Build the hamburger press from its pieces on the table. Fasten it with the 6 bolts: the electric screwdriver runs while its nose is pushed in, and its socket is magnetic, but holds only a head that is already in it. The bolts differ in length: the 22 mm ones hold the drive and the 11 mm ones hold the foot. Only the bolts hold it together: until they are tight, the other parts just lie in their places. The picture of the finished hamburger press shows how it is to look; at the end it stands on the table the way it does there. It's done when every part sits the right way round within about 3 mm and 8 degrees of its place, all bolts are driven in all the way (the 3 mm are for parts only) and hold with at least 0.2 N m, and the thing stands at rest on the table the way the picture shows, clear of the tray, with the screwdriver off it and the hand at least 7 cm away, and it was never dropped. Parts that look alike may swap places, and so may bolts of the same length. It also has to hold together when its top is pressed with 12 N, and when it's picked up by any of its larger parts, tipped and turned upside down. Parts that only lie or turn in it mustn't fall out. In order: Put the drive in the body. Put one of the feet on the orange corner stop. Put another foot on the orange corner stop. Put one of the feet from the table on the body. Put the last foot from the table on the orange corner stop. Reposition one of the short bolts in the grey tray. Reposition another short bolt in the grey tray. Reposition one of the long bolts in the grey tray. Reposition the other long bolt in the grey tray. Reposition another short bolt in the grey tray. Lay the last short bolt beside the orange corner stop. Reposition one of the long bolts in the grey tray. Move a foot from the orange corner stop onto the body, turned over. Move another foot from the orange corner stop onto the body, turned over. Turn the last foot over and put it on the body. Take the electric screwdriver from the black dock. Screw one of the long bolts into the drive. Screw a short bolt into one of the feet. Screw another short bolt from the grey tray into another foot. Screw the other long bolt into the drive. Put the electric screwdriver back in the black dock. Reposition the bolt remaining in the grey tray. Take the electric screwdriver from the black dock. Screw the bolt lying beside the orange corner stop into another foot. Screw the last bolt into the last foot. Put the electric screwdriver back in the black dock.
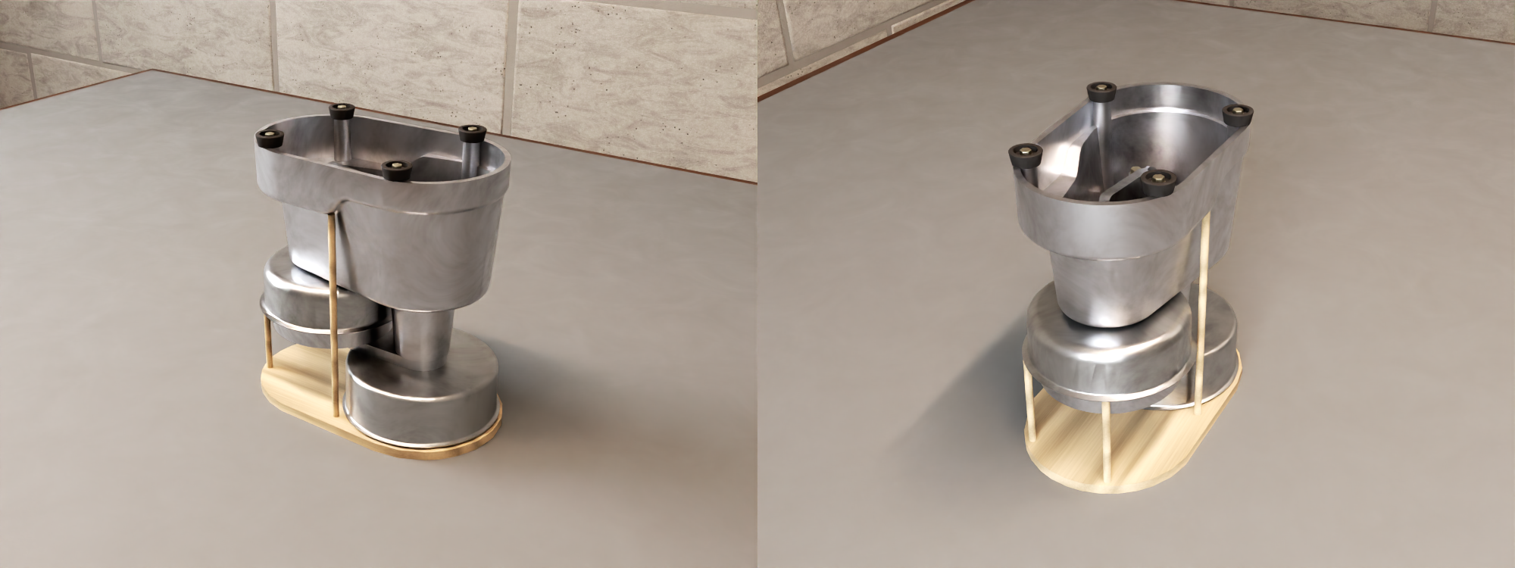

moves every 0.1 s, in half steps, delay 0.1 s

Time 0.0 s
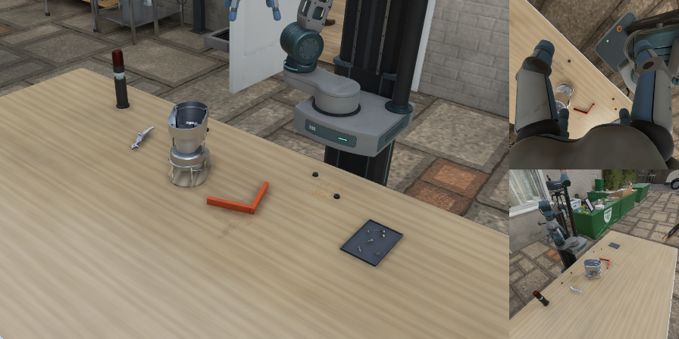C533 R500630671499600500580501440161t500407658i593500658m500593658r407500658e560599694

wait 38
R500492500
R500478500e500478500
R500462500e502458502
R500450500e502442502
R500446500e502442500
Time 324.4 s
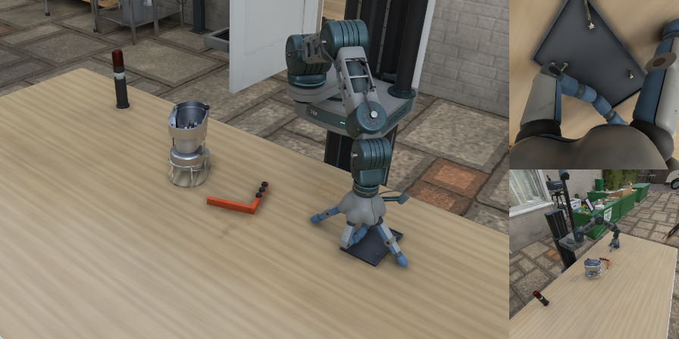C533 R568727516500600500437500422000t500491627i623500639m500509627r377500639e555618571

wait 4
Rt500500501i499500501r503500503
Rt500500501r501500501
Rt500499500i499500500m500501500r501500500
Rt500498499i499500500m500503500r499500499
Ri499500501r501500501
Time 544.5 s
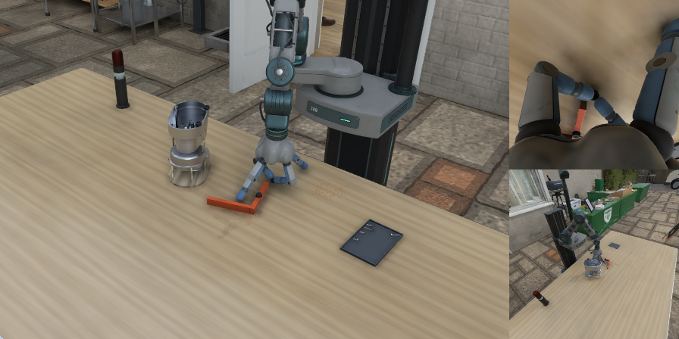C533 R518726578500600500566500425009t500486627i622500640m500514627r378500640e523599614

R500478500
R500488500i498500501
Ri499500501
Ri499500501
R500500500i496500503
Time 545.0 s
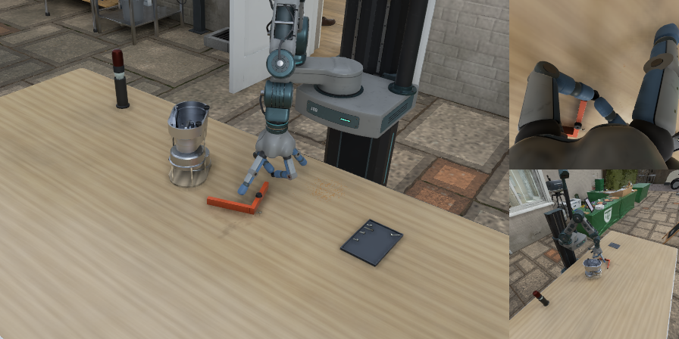C533 R518722578500600500566500425009t500486627i617500644m500514627r382500644e524596616

Ri499500501
hold
Ri499500500
Ri501500499
Ri500500499
Ri497500502
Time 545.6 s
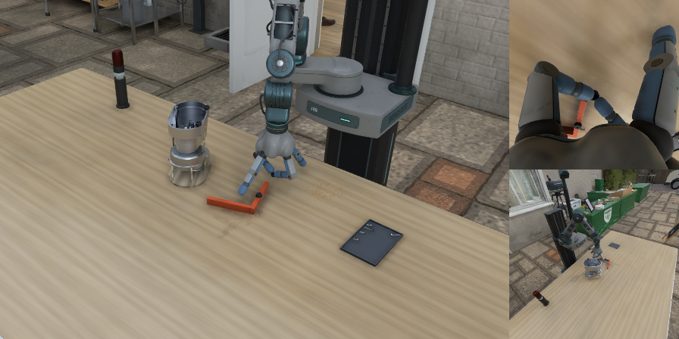C533 R518722578500600500566500425009t500486627i615500645m500514627r383500644e524596616

Ri496500503
hold
hold
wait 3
Rm500499500
R500498500500502500500
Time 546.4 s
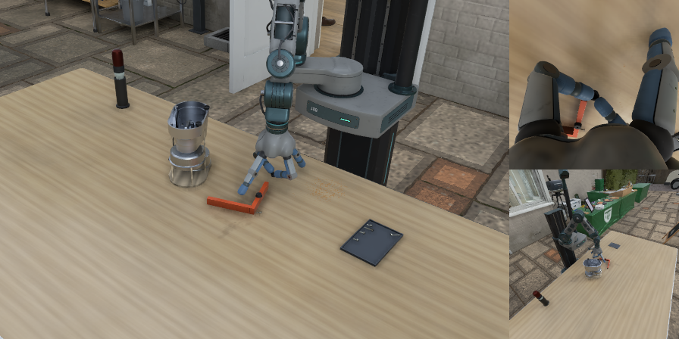C533 R518722578500600500566500425009t500486627i612500648m500514627r383500644e524596616

R500488498500506500500
R497478495500514500500t500501499
R490474484500530500500
R483476471500544500500
R477484462500552500500
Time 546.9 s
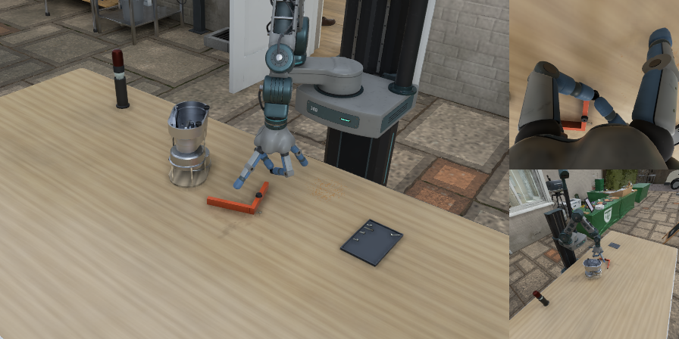C533 R517717576500600500553500415009t500486627i612500648m500514627r383500644e523594618

R475498463500552500500m500498499
R481516471500540500500
R490528484500524500500
R496528493500510500500m500498498
R498522500t500501500
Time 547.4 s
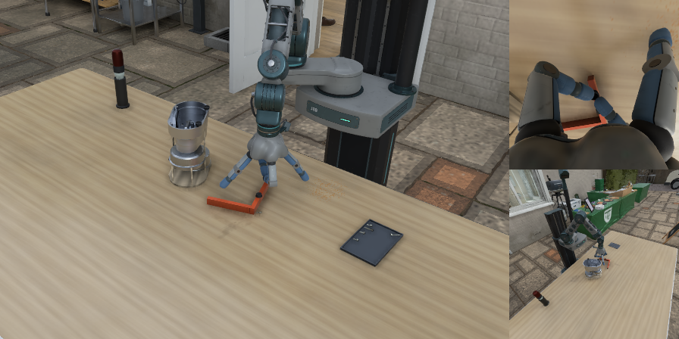C533 R513720569500600501520501402008t500486627i612500648m500514628r383500644e521597612

hold
hold
hold
hold
hold
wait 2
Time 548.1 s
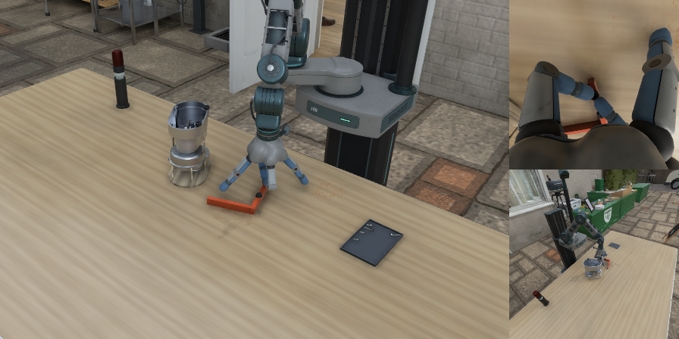C533 R512722569500600500520500402008t500486627i612500648m500514627r383500644e520599611

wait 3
R500502498m500499499
R500506498i501500499
R501508496i502500498r499500499
R502508498i503500497
R500506498i504500497r498500498
hold
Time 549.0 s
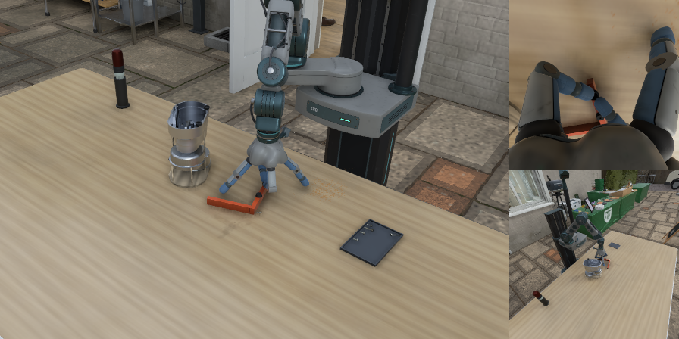C533 R512723568500600500520500402008t500486627i614500646m500514627r382500643e520600609

Ri503500498m500499500
Rr499500499
Ri502500499r499500499
hold
Rr499500499
Ri501500499
Ri502500498
hold
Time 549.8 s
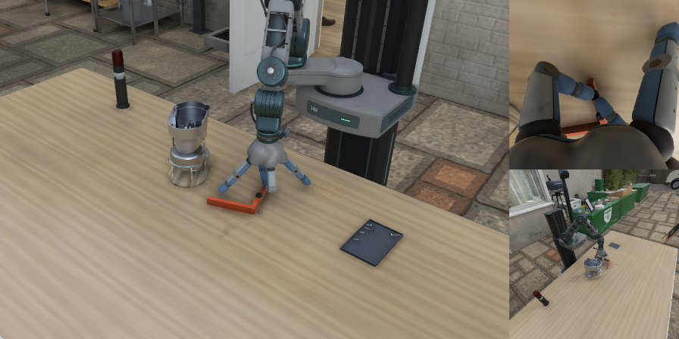C533 R512723568500600500520500402008t500487627i618500643m500514627r380500641e520600609

Ri501500500
Rt500501500i499500501m500499500
Rt500499500m500501500
Rt500498500m500502500
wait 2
Rm500501500
Rt500499500
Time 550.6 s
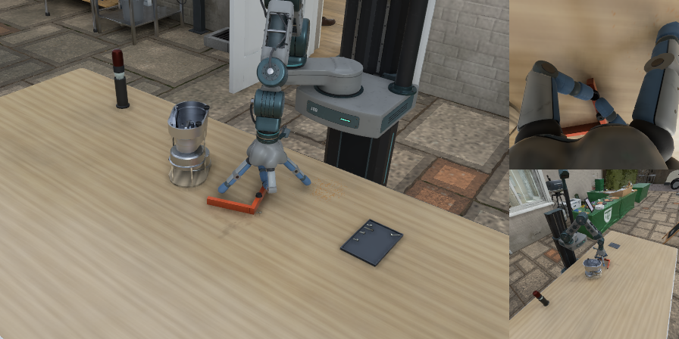C533 R512724568500600501520500402013t500484627i619500643m500516627r379500641e520600609

Rt500499501
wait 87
Rt500502500i505500495m500498500r497500497
Rt500505500m500495500
Rt500501500r497500497
Rt500500499i501500499m500499499r499500499
Rt500500498i497500503r502500502
R500502502m500500498r506500505
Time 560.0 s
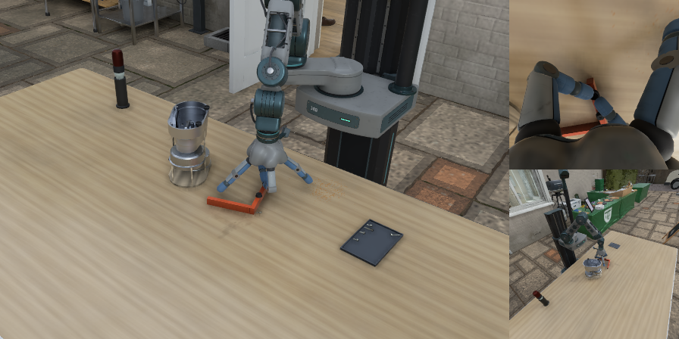C533 R512723568500600500520500402010t500485628i624500638m500514628r376500638e520600609

Rt500502500i495500504m500498499r506500505
R500498500i493500505r505500504
R500496500i493500505r506500504
R500486500r506500504
R500476500t500501499
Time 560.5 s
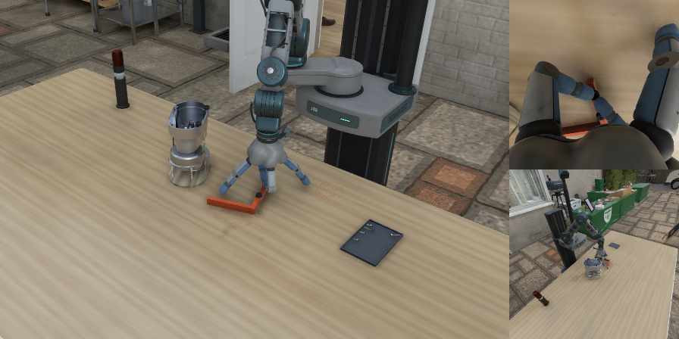C533 R512723568500600501520500402009t500486627i616500644m500514627r383500644e520600609

R500470500i498500502r503500502
R502474502i498500502
R502484500i498500502
hold
hold
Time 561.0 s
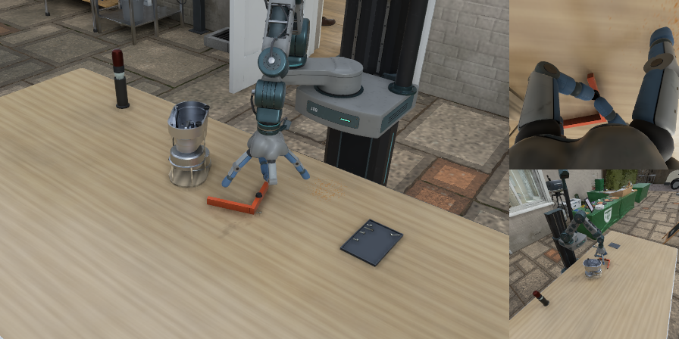C533 R513717568500600500520500402008t500487627i612500647m500513627r388500648e521596613

hold
R500498500
hold
hold
hold
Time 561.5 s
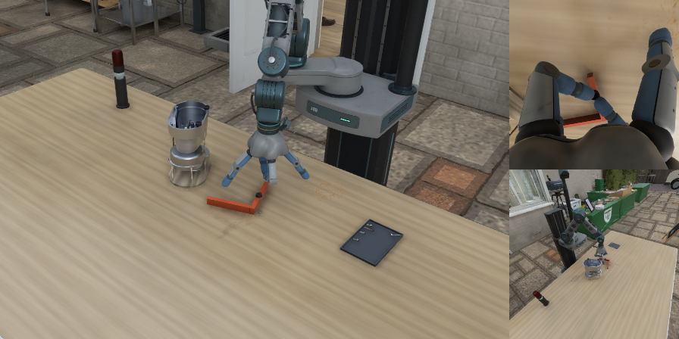C533 R513717568500600501520500402008t500487627i612500648m500513627r389500648e521596613

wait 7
Rm500498499
hold
hold
hold
hold
Rt500501500m500498498
hold
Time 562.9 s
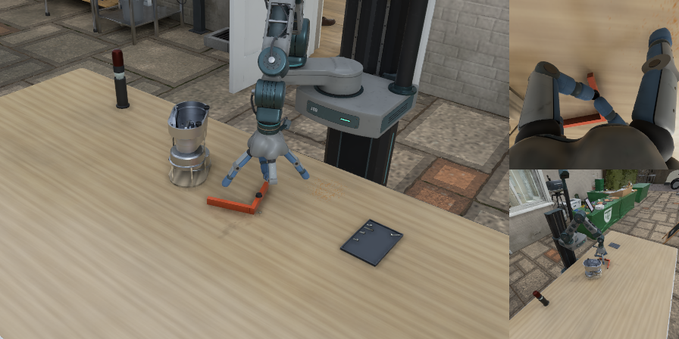C533 R513717568500600501520500402008t500487627i612500648m500513627r389500648e521596613

hold
hold
hold
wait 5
Rt500502499
hold
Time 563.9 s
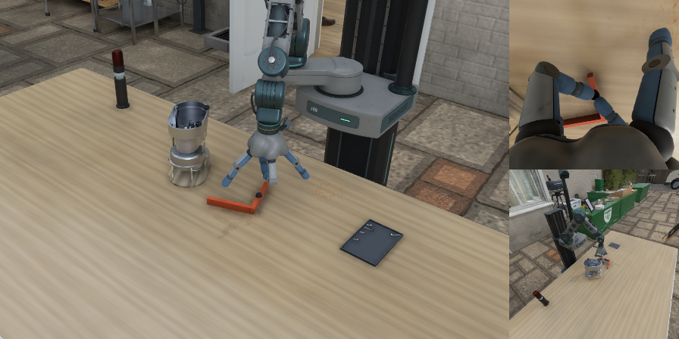C533 R513717568500600501520500402007t500487628i612500648m500513627r389500648e521596613

hold
Rm500498499
hold
hold
hold
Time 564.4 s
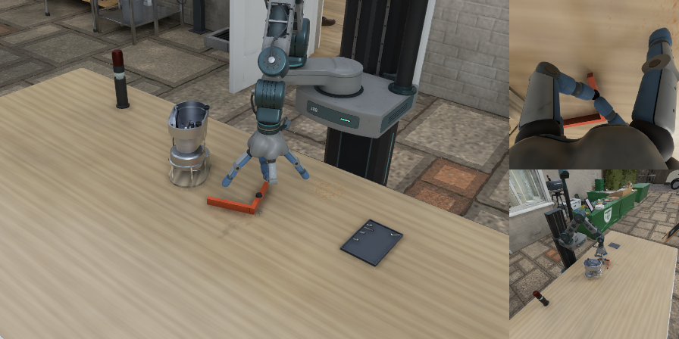C533 R513717568500600501520500402007t500487628i612500648m500513627r389500648e521596613

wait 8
R500498500
R498486500
R496468501
R486442501500498500500t500501498
R475420499500492500500
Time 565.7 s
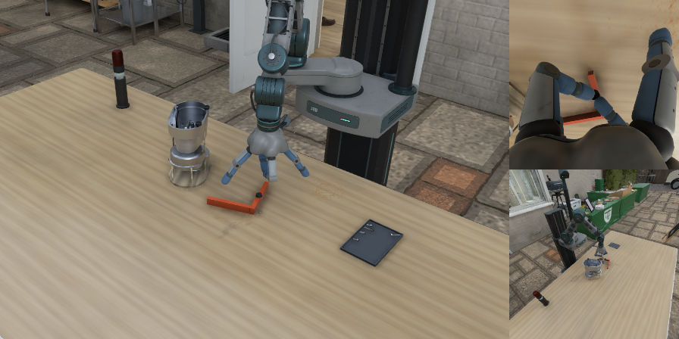C533 R512714568500600500520500402007t500487628i612500648m500513627r389500648e521595615

R459410499500488500500
R443412503502484500500t500501499
R428420506502482500500
R416428511500480500500
R410436518500478500500
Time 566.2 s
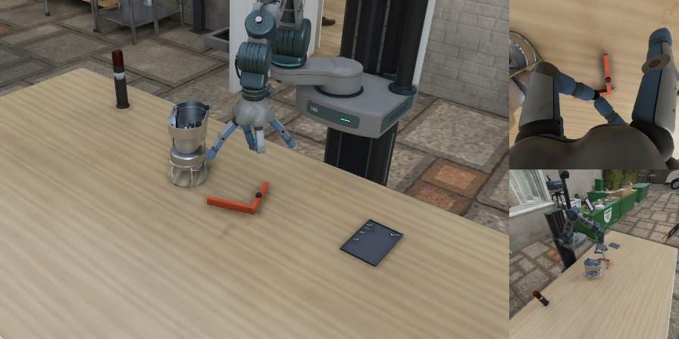C533 R500692569500600500531500405007t500487627i612500648m500513627r389500648e519588626

R405442524500476502500
R405450532502476502500e469504526
R405456540502476500500t500501500m500498498
R408464554500476500500
R413470561500478502500
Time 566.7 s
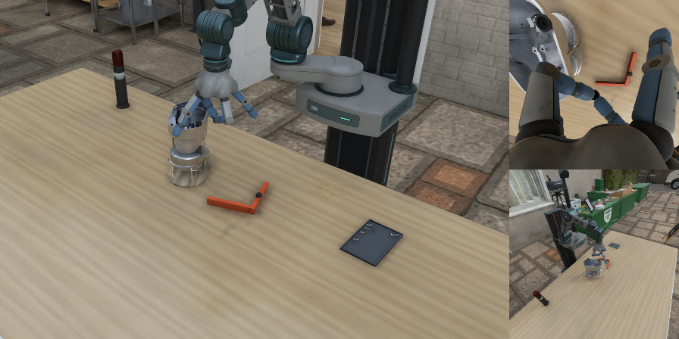C533 R476677577500600501551501414007t500487627i612500648m500513627r389500648e511588633

R423474567500480502500
R429478574500482500500
R432494579500486500500
R438510580500490502500
R459530563500494502500
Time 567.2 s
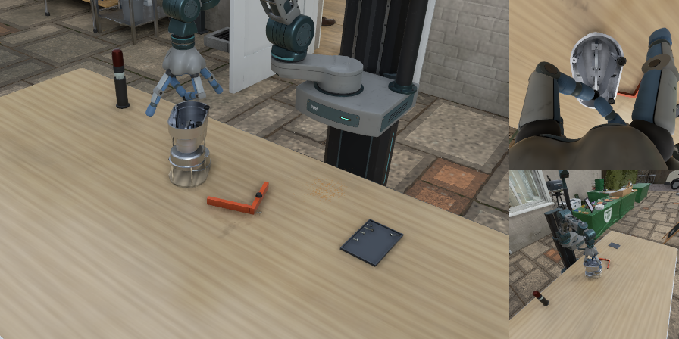C533 R455671595500600500566500425007t500487628i612500648m500513627r389500648e505588643

R478544538
R491542514
R497530503
R500516500
hold
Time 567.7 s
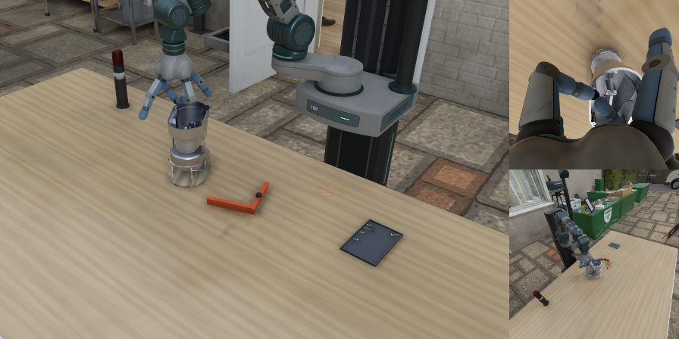C533 R449680604500600501568501427007t500487628i612500648m500513627r389500648e502590646

hold
hold
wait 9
R500502500
R498504498i501500499m500499499r499500499
R498506498i502500498r497500499
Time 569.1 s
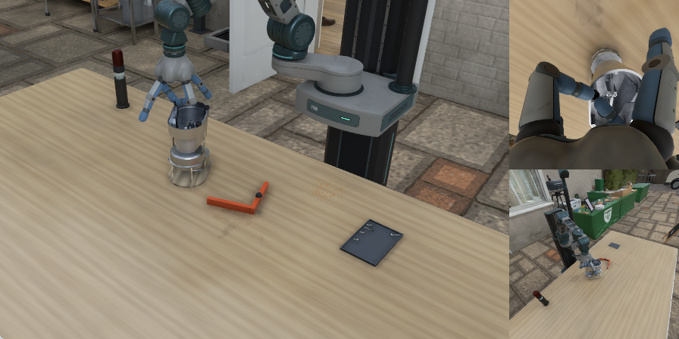C533 R449681604499600501568501426007t500487628i612500648m500513627r389500648e502590646

R498506500i503500497r496500498
Ri504500497r497500498
Rr497500498
R500500500i503500498r496500497
Rr498500498
Ri502500499r497500498
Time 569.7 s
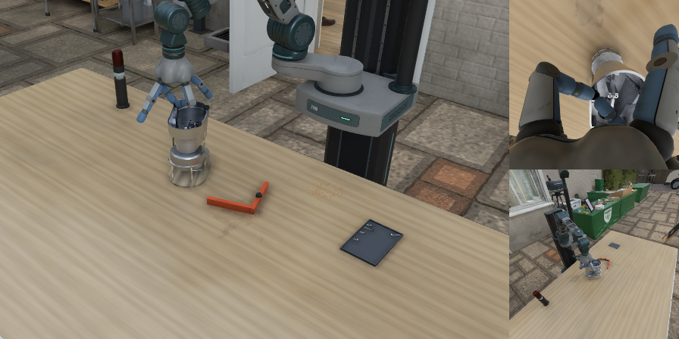C533 R449682604499600501568501426007t500487628i616500644m500513627r382500644e501590645

hold
Rr500500499
Ri501500499r499500499
Ri503500498r501500500
hold
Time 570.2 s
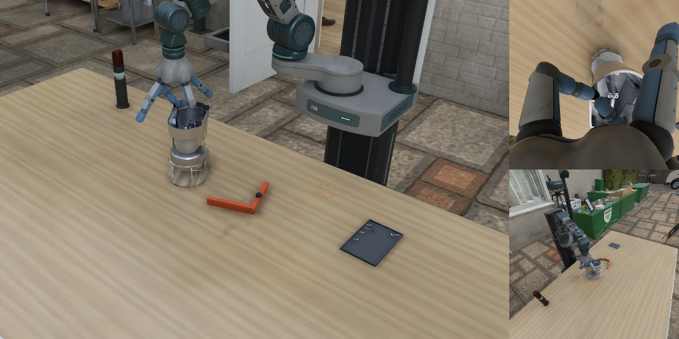C533 R449682604499600501568501426007t500487628i620500642m500513627r381500642e501590645

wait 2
Rm500499500
Rt500500499m500499500
Rt500498500m500502500
Rt500496500m500504499
Rt500493501m500507500r499500500
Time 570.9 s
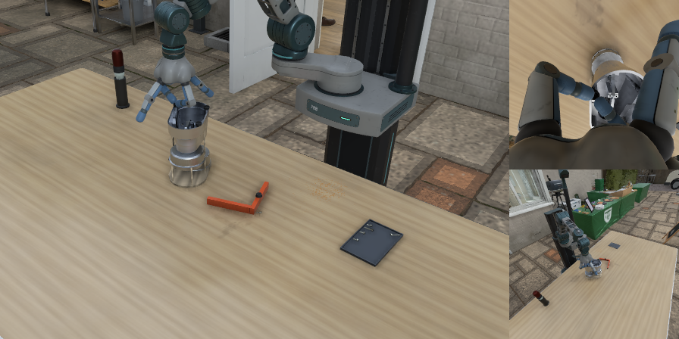C533 R449682604499600501568501426009t500486627i621500641m500514627r382500642e501590645

Rt500494500i501500499r497500498
Ri502500498r496500497
Ri503500498r496500497
hold
Rr498500498
Ri501500499
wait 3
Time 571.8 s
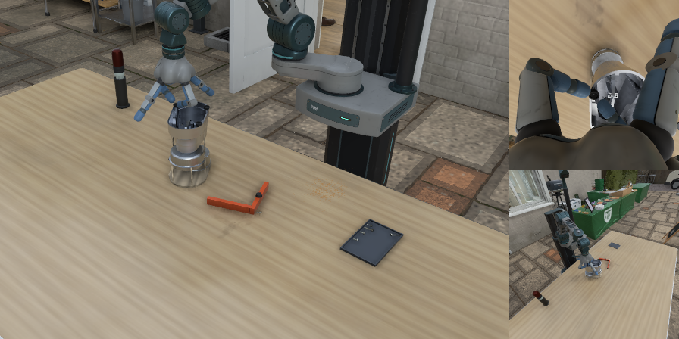C533 R449682604499600501568501426022t500479628i624500638m500520627r376500638e501590645

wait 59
R500498500
R500486500
R498472500
R498456502
R500446502
R500450500
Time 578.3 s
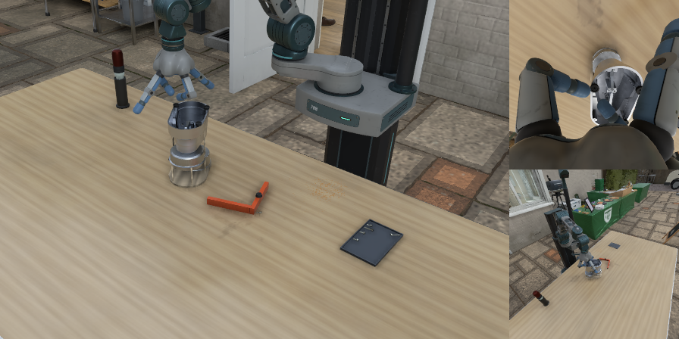C533 R448675605499600500568501426022t500479628i624500638m500520627r376500638e503589646

R502464498
R500482498
R500494500
hold
hold
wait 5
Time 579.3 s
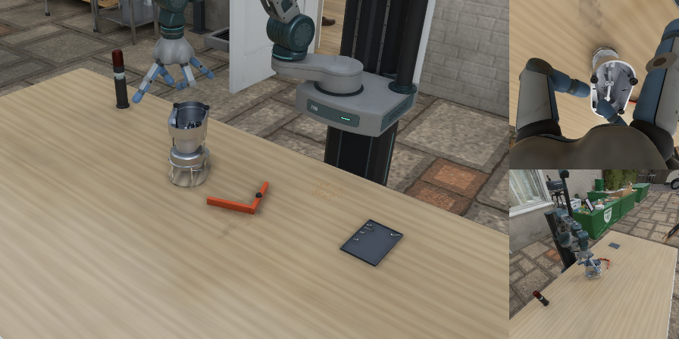C533 R449669604499600501568501426022t500479628i624500638m500520627r376500638e504587647

hold
Rt500498504m500503504
Rt500484519m500516519
Rt500461530m500543531
Rt500439524m500560526
Rt500447511m500553513
hold
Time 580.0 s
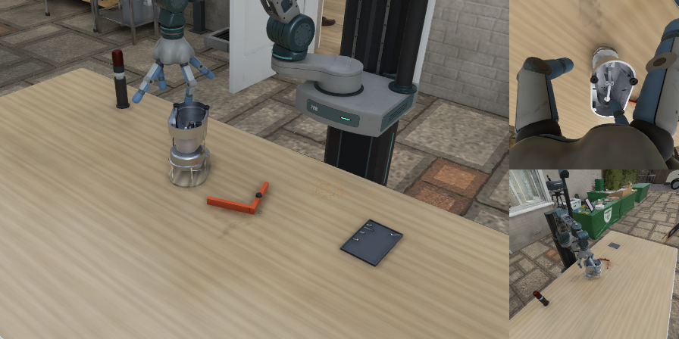C533 R449669604499600501568501426119t500429660i624500638m500566660r376500638e504587647

Rt500486497m500519497
Rt500495499
Rt500497499
hold
hold
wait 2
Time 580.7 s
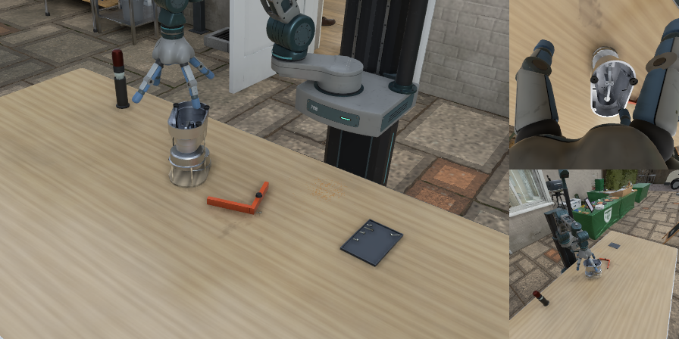C533 R449669604499600501568501426161t500406657i624500638m500593657r376500638e504587647

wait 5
Rt500511500m500489500
Rt500512500m500488500
Rt500511500m500488500
Rt500511500m500489500
Rt500511500m500489500
Rt500511500m500489500
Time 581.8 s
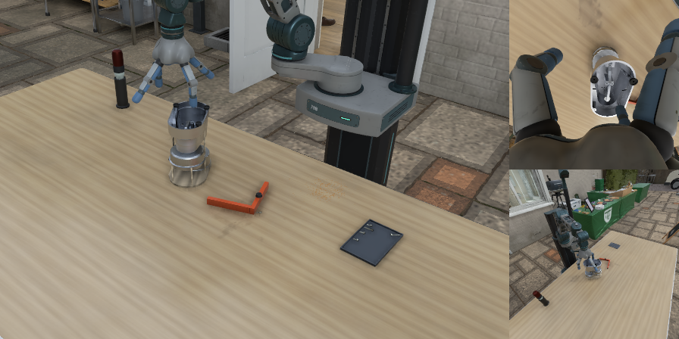C533 R449669604499600501568501426135t500423658i624500638m500578658r376500638e504587647

Rt500511500m500489500
Rt500511500m500489500
Rt500511500m500489500
Rt500511500m500489500
Rt500512500m500489500
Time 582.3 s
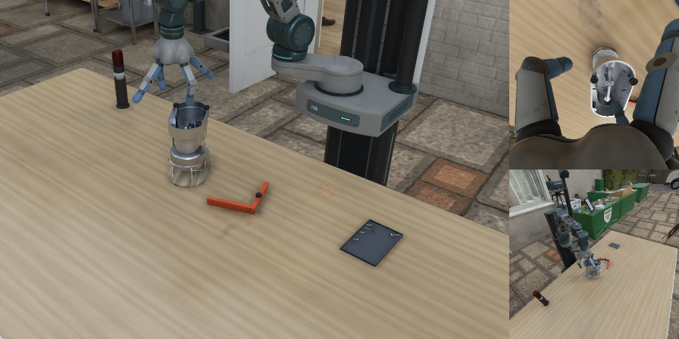C533 R449669604499600501568501426102t500441658i624500638m500561658r376500638e504587647

Rt500512500m500488500
Rt500512500m500488500
Rt500513500m500488500
Rt500513500m500487500
Rt500513500m500487500
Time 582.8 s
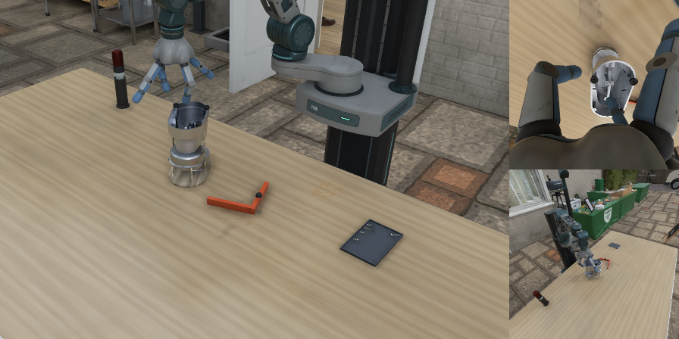C533 R449669604499600501568501426065t500460658i624500638m500544658r376500638e504587647

Rt500513500m500487500
Rt500506499m500487499
Rt500506499m500489499
Rt500504500m500494500
Rt500501500m500499500
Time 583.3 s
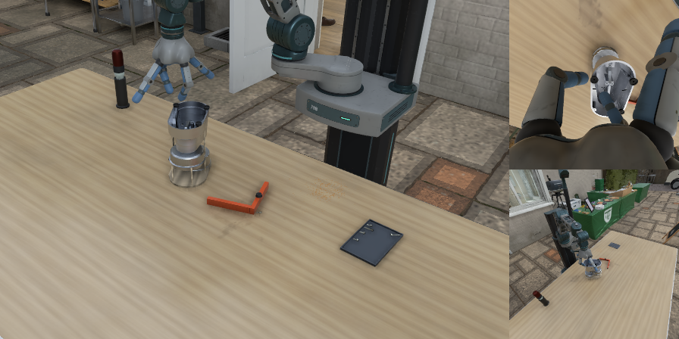C533 R449669604499600501568501426033t500474657i624500638m500526657r376500638e504587647

Rt500505498i499500501m500493497r501500501
R502494500t500510495i496500504m500484493r504500504
R506480499t500512495i493500506m500481492r507500506e504502507
R521470495500498500500i492500506m500487494r507500506
R545468492500496500500t500492504i504500497m500511505r497500497
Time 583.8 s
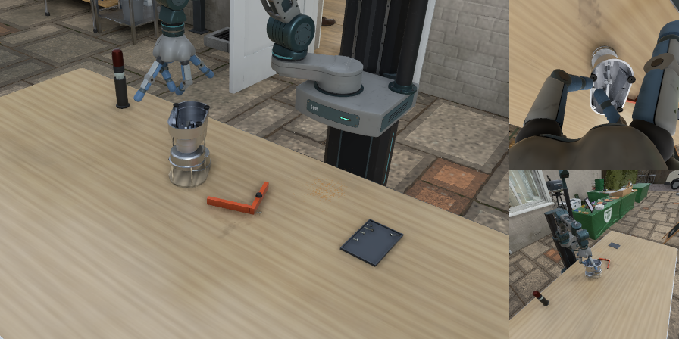C533 R449666604499600501568501426005t500486653i619500642m500510651r381500642e505587648

R568480482500492500500t500490505m500515507r494500495
R584504475498488500500
R589526469498484500500
R590538463498482500500
R586546456498482500500
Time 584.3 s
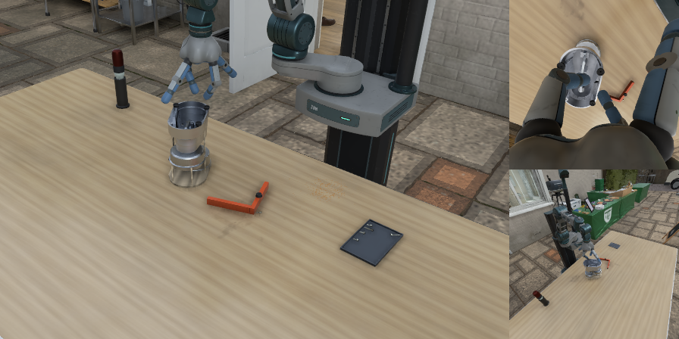C533 R469667598498600500575501434026t500477657i624500638m500523657r376500638e515583651

R583552452498480500500
R576556448498478500500
R572560445498478500500
R564562440498478500500
R561562435498480500500
